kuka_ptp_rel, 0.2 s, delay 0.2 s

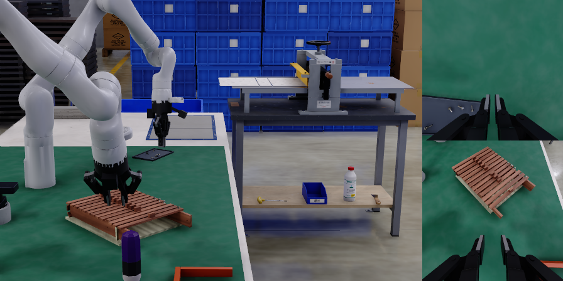R joints -63 37 -65 118 4 46 91, 389 -288 171, 0 50 -86, 100 0 0, 28. L joints -32 41 12 93 -20 57 70, 448 588 87, 0 -20 -98, -28 -94 19, 8. Camera 585 -1731 669, 2 97 -24, 100 -2 0

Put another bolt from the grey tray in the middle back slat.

L: PTP_REL {A1 -0.07, A2 0.89, A3 3.13, A4 0.59, A5 -0.33, A6 -3.54, A7 -2.74}
L: GRIP(8.9)
